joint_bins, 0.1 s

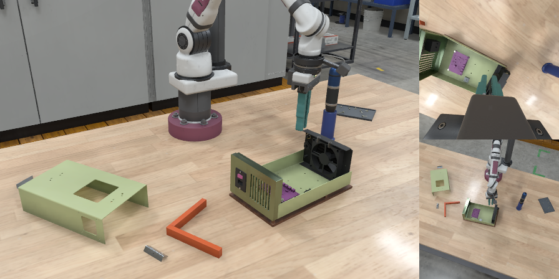R joints -13 27 102 -16 60 149, 384 93 149, -2 0 -100, -47 88 1, 11. Camera 1120 -579 583, -78 44 -44, 49 87 0

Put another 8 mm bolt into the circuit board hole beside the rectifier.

120 130 124 127 133 121 34
